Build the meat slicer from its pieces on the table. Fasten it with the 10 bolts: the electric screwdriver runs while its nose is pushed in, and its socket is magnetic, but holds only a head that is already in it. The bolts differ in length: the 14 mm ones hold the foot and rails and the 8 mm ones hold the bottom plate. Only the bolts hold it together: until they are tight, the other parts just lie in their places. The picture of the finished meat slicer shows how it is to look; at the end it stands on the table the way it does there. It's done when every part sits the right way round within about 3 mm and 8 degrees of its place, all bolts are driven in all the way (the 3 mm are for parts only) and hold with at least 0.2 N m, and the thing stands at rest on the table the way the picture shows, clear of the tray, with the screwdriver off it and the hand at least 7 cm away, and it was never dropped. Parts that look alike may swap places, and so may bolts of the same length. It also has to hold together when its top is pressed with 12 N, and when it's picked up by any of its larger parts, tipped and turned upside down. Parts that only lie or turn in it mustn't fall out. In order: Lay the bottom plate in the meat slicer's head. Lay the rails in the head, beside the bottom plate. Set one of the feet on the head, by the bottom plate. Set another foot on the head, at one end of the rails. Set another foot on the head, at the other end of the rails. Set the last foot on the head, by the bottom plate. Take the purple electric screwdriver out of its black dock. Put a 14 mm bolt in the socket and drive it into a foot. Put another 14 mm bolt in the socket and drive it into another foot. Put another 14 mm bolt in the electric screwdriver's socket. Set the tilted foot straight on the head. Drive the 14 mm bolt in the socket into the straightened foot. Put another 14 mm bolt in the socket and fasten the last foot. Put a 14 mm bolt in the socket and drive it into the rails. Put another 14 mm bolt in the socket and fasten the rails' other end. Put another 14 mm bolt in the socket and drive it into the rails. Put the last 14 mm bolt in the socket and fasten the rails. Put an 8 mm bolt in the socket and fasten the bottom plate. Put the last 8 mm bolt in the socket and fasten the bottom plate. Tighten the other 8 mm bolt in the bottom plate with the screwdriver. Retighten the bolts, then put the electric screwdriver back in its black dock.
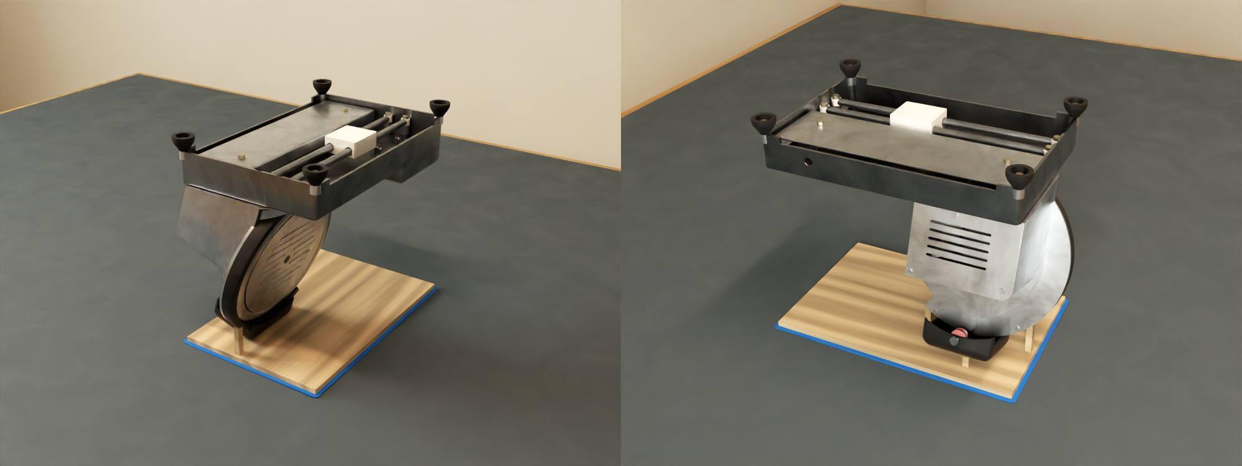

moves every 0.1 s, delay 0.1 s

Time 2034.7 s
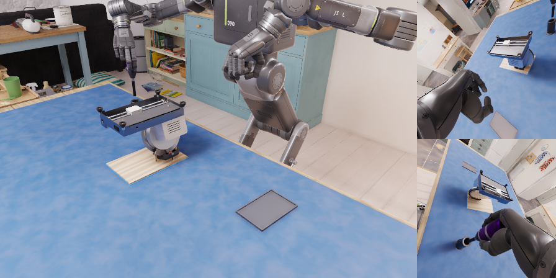C529 R423597568502600499526499403028t513528624i524570625m506570625r490543556l478541551e430566663 L520575463500600499598500517003t518467606i518440608m507457574r490460566l478461559e619544474

R500525499
R500529500
R500529500
R500528500
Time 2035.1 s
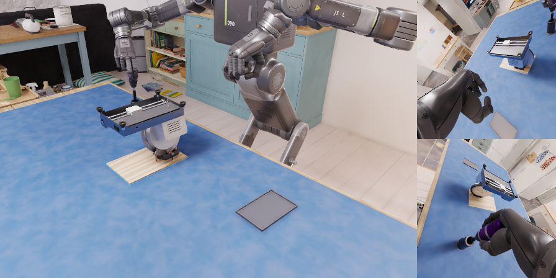C529 R423607567502600499526499403028t513528624i524571625m506570625r490543556l478541551e432570664 L520575463500600499598500517003t518467606i518440608m507457574r490460566l478461559e619544474

R500523500
R501518500
R500513500
R500509500
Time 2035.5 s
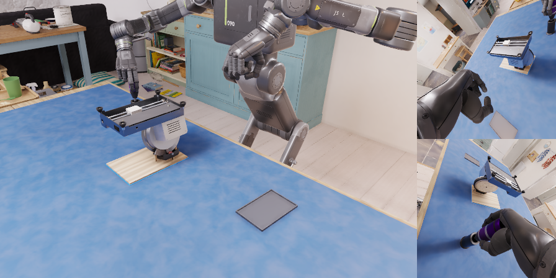C529 R423618567502600499526499403028t513528624i524571625m506570625r490543556l478541551e434573664 L520575463500600499598500517003t518467606i518440608m507457574r490460566l478461559e619544474

R500506500
R501505500
R500504500
R500502500
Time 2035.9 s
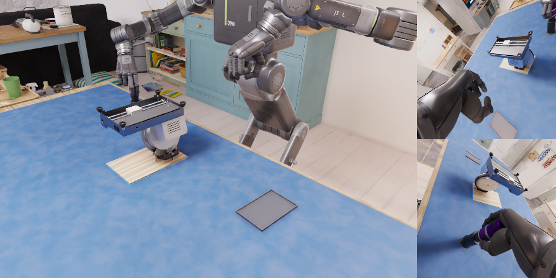C529 R423622567502600499526499403028t513528624i524571625m506570625r490543556l478541551e435575664 L520575463500600499598500517003t518467606i518440608m507457574r490460566l478461559e619544474

hold
R500499500
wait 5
Rt504533487
hold
